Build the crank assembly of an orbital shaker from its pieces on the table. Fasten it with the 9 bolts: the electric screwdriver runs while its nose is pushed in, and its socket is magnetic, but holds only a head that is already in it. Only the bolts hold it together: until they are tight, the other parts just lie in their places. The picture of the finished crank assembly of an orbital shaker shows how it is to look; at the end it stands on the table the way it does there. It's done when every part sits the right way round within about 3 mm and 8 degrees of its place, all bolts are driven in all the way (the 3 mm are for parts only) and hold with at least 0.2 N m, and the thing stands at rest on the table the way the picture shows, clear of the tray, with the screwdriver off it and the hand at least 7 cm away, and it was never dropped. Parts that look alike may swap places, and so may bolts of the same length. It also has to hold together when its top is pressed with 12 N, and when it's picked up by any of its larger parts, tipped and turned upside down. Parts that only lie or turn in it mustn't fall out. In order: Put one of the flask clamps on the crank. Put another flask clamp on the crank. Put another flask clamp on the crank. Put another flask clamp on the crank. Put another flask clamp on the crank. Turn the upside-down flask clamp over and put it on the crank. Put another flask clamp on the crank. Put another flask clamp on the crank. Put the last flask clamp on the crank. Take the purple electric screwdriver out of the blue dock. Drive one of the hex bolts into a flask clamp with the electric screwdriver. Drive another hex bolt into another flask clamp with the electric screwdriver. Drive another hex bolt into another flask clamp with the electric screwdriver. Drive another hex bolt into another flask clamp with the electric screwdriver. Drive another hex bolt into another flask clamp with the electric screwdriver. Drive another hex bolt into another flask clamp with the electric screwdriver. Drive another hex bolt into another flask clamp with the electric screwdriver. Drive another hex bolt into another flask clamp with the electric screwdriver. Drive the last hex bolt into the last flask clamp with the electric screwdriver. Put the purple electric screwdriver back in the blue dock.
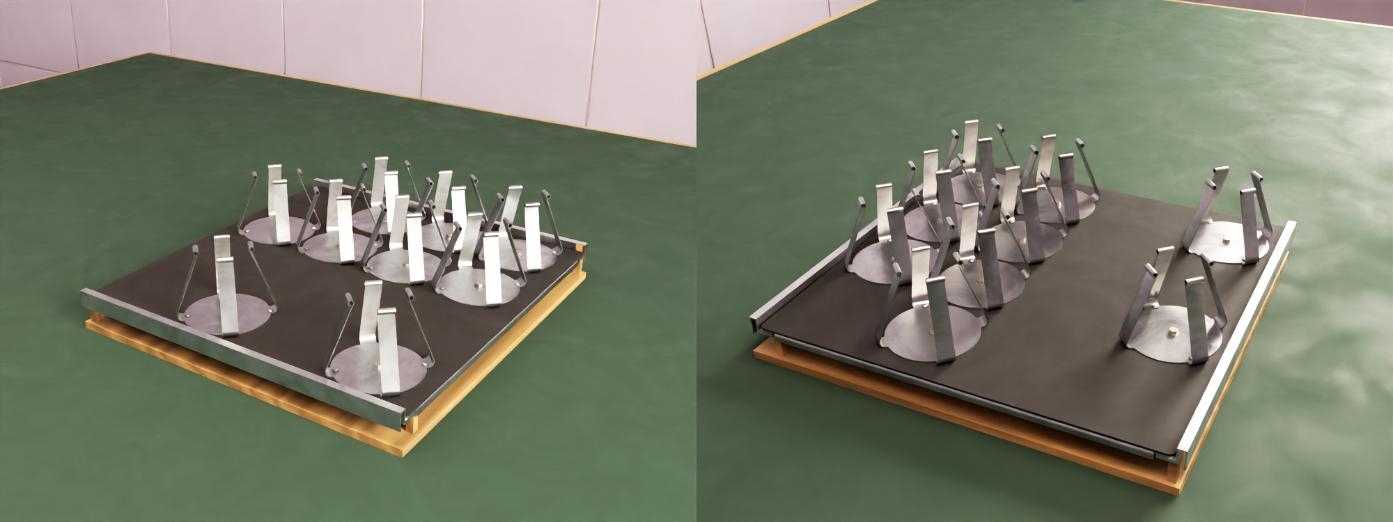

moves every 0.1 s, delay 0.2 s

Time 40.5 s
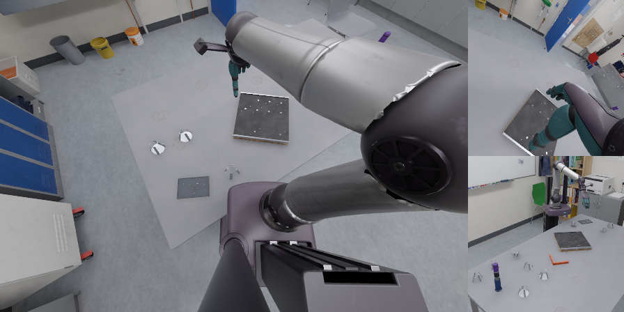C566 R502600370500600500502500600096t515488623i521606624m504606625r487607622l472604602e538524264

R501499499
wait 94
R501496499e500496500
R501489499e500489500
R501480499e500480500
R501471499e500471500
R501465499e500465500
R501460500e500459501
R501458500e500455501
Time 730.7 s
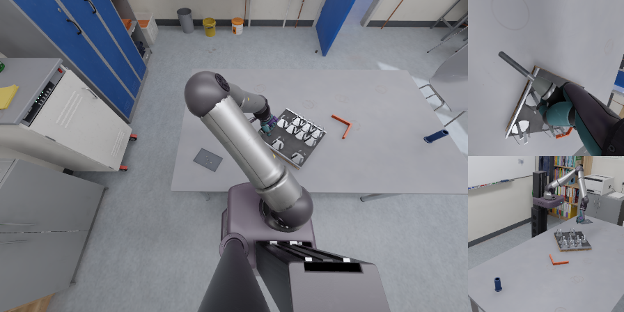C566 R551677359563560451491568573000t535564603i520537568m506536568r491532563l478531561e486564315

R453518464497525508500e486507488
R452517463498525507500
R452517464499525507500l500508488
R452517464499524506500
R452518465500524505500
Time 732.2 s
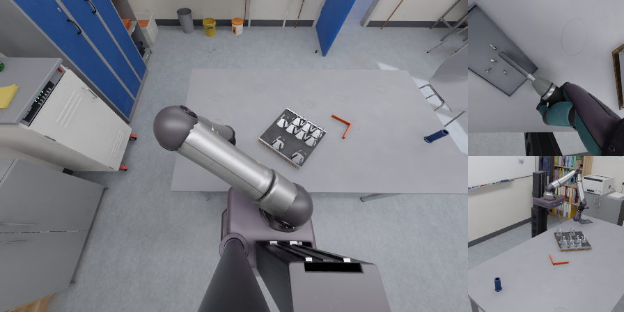C566 R491701320487564424539574555000t535564603i520537568m505536568r491532563l478531561e469572300

R499503499
R500500500502500500500
Rr499510492
hold
hold
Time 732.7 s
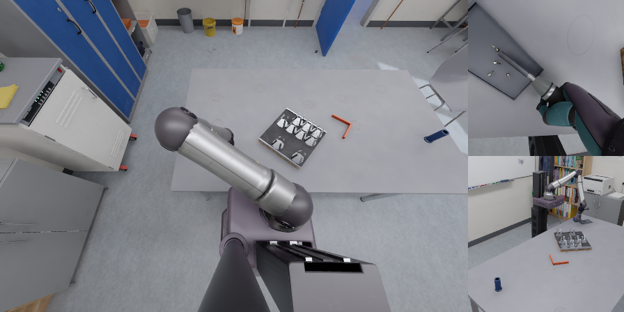C566 R490704320485564424540574554000t535564603i520537568m505536568r491532563l478531561e468575301

R501499499
hold
R501499499501500500500l501509489
Rr498510492
hold
hold
Ri500507489
hold
Rl500508488
hold
hold
Ri501507489r499510492
hold
Rm500509493
hold
hold
hold
hold
hold
Rr500510492
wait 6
Rr499510492
hold
hold
hold
Ri501507488r498509492
hold
hold
hold
hold
R500501500
R500502500501500501500
R499504501
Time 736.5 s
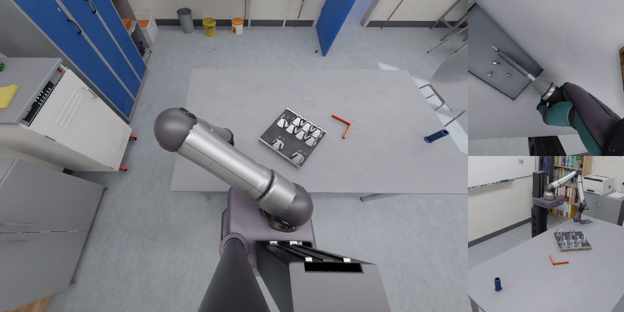C566 R490704320485564425540573555000t535564603i520537568m506536568r490532563l478531561e468575301

R497503501r499510492
R495502502
R493500502
R491499503501500499500
R489498503
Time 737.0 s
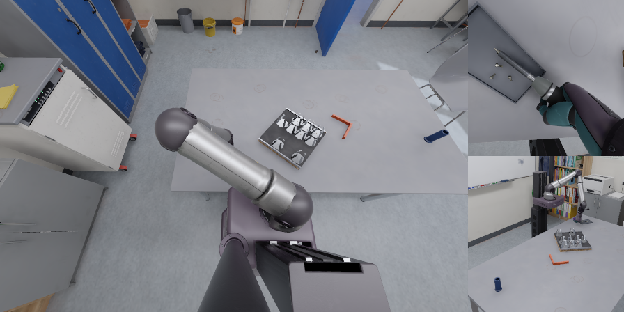C566 R488705321485565425540573555000t535564603i520537568m506536568r491532563l478531561e468576301

R489497504500500498500r500510492e492506489
R489496504499500497500
R489495504
R488495504499500498500l500508487
R486496505500500498500i500507489
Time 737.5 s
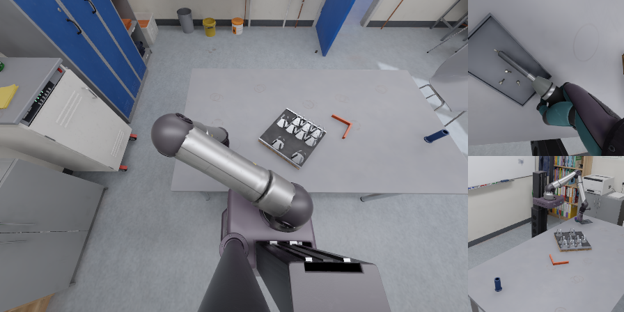C566 R484705323486565425541573555000t535564603i520537568m506536568r491532563l478531561e466577299

R485498506
R486499505
R489500504500500500500
R493500502r499509492
R496500501501499499500
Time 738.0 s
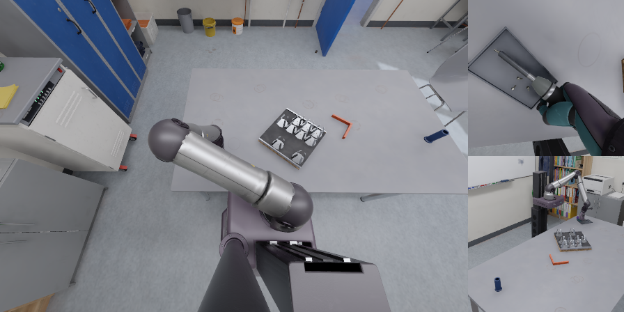C566 R478704325487564425543572555000t535564602i520537568m506536568r491532563l478531561e464579296

R499500501504498497500
R501501502508496495500r498510492l501509488
R502502503512494494500
R503502503513493493500
R502501503511494494500i501507489
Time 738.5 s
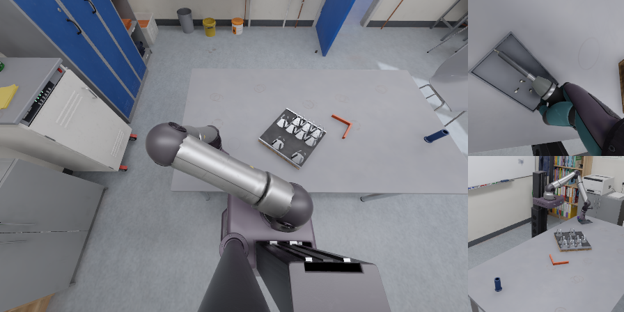C566 R477705326491568428543568559000t535564602i520537568m506536568r491532563l478531561e463579294

R501500502
R502499502
R503497500499500500500r499510492
R504494497493503503500e505497514
R505492494488506505500
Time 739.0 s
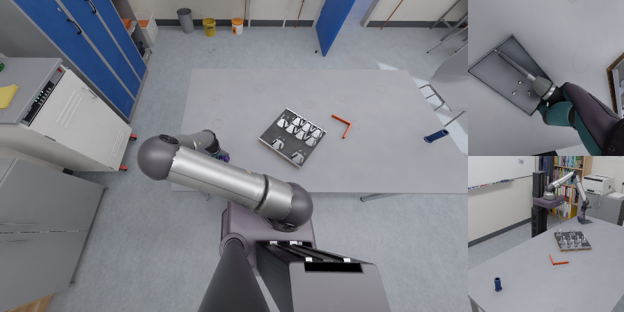C566 R478705327499576435543559569000t535564603i520537568m506536568r490532563l478531561e460580286

R505491494487507507500
R504492495489506506500
R503495496493504504500
hold
hold
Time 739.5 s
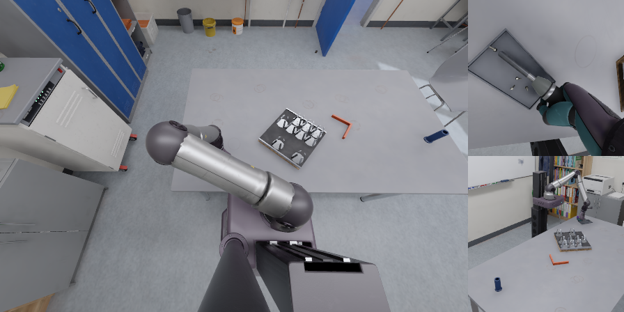C566 R479703325489566426543571556000t535564602i520537568m506536568r491532563l478531561e463578294

Rr500510492
hold
hold
hold
hold
Rr499510492
hold
hold
hold
Rr498510492
Rl500508489
hold
hold
hold
hold
hold
hold
hold
Rr499510492
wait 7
Rr500510492l500508488
hold
hold
hold
hold
hold
Rr499509492
hold
hold
Rl501509488
Rm499508492
hold
R501498500501499500500r498509492
R502498502502498500500
R504498505504494499500
R506498509506490498500m500509493
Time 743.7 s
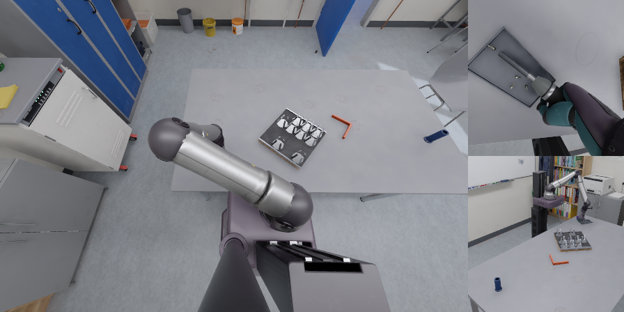C566 R479703325488564424543572554000t535564603i520537568m505536568r491532563l478531561e464578296

R508499513508486498500i500507489
R510500516509483497500
R510501516509483497500r499510492
R508500513507486497500e495505491
R505499509505491499500l500508488
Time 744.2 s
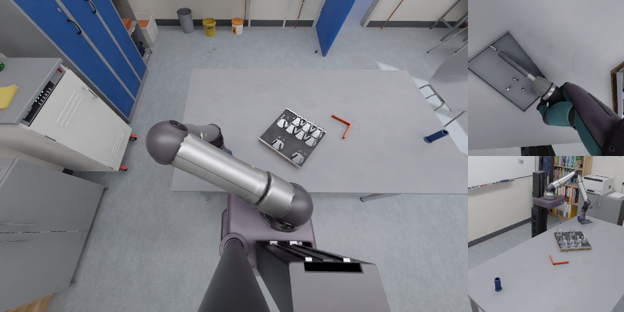C566 R482703329500569428536567565000t535564602i520537568m505536568r490532563l478531561e463578294

hold
R502499502502498500500
Ri501507489r500510492
hold
hold
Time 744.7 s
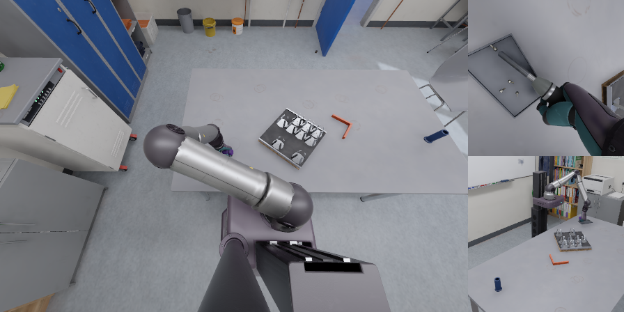C566 R485703333510573433529562573000t535564602i520537568m505536568r491532563l478531561e462579292

hold
hold
hold
Rm500509493
hold
Rr499509492
hold
hold
hold
hold
hold
Rr498509492
hold
hold
hold
hold
hold
Rr499510492
hold
Rr500510492
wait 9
Rr499509492
hold
hold
hold
hold
hold
Rl501509488
R500499500
R499501500499500501500r498509492
R497503500
R497504500
R497503501500499500500
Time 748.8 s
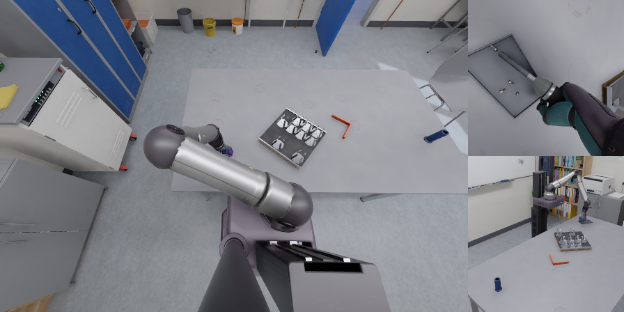C566 R484704333511573433529563573000t535564602i520537568m505536568r491532563l478531561e462579292

R499501503500498500500
R501500505500496500500
R502499507501495500500r499510492l500508488
R502499507501494500500
R502499508501493500500
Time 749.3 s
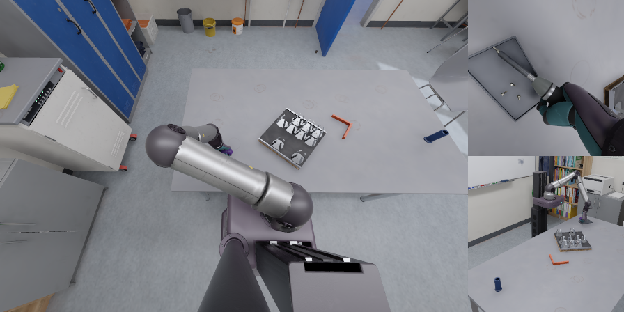C566 R483705334512573432527563573000t535564603i520537568m505536568r490532563l478531561e462581294

R503499508500493500500r500510492
R503500508500493500500
R503500509500493501500
R503500510501492501500e500504504
R503500511501491501500
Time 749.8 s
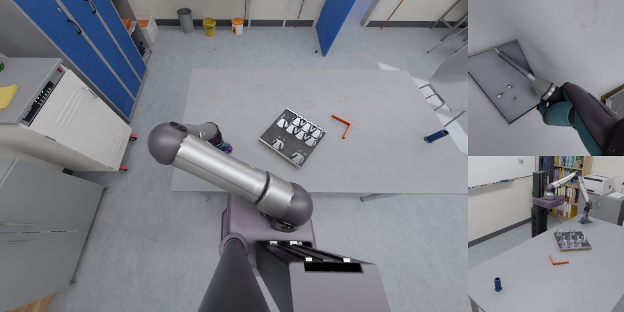C566 R484705338518573434519563575000t535564603i520537568m505536568r491532563l478531561e463581295

R503500511501491500500
R503500511500491501500
R502500511500491501500
R501501512500490501500r499509492
R501501513501489501500
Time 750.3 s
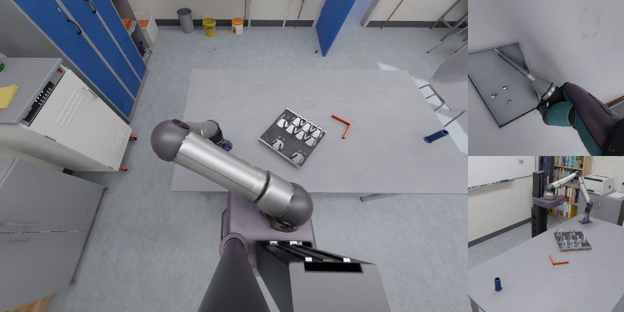C566 R486706342525573437509564577000t535564603i520537568m505536568r491532563l478531561e463582298

R501501514501489500500
R501500514501489500500
R501500514500488500500
R502500513500488500500
R501500514500488500500
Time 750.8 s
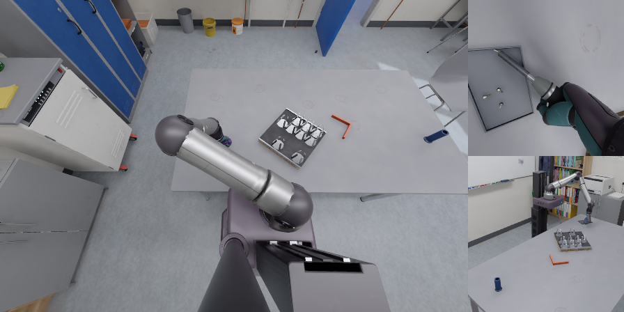C566 R486706348534574441496563577000t535564603i520537568m505536568r491532563l478531561e465582301

R500500514500488500500
R498499515501487500500m500509494r498509492
R498499516501486500500
R496499517501485500500
R495499517501485499500
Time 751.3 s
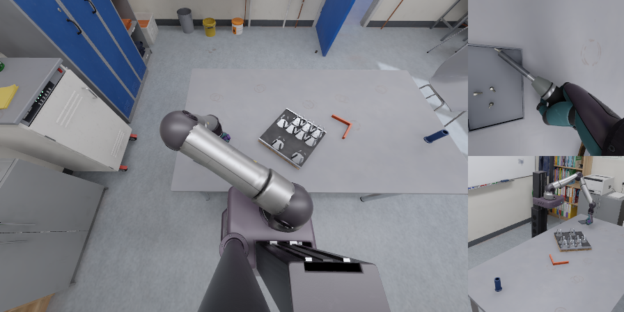C566 R486707354543574448482564575000t535564603i520537568m506536568r491532563l478531561e467583305

R493499515501485499500e499507502
R492499510501487500500
R491499502500490500500r499510492
R491499493
R491500486m500509493
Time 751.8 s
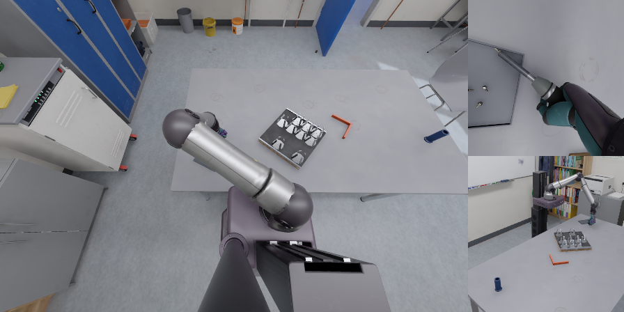C566 R484706361552574457467564570000t535564603i520537568m506536568r490532563l478531561e468583307

R491500482501499499500r500509491
R491500482
R492499484l501508487
R494498487m499509493
R496498490
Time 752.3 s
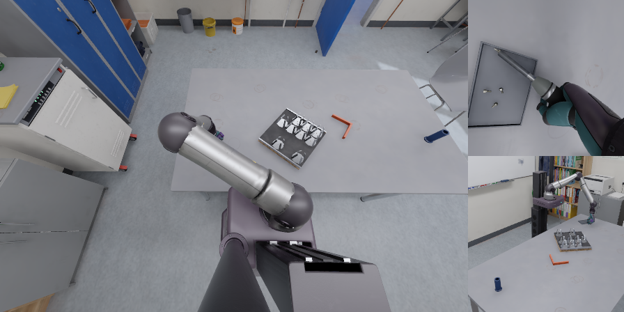C566 R480706356554574459465564568000t535564603i520537568m506536568r491532563l478531561e466582304

R498498493501500498500r499510492
R499498495500501497500
R500498496497502496500
R501497495492504493500e494515500
R501497496492504493500
